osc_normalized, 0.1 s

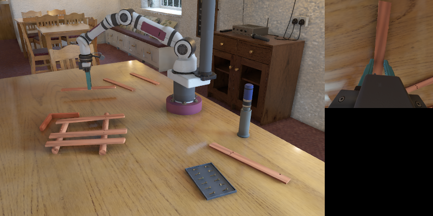R 344 -404 48, 0 -1 -100, -32 -95 1, 29. Camera 664 1038 550, -43 -81 -41, -88 47 -1

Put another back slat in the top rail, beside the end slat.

[0.028, 0.132, 0.023, 0.000, 0.000, 0.000, 1.00]
